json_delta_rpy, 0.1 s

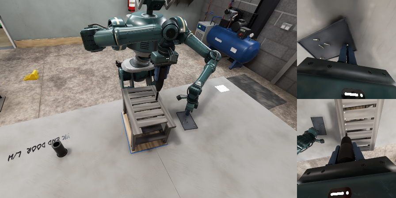R 448 -116 357, 1 0 -100, 0 -100 0, 37. L 473 147 16, 4 6 -100, -68 73 2, 4. Base. Camera 914 -435 735, -63 36 -69, 41 90 10

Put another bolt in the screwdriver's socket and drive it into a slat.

{"right": {"grip": 0.00}, "left": {"position": {"x": -0.1, "y": 0.3, "z": -0.7}, "rotation": {"roll": -0.7, "pitch": 0.6, "yaw": 0.0}, "grip": 0.06}}
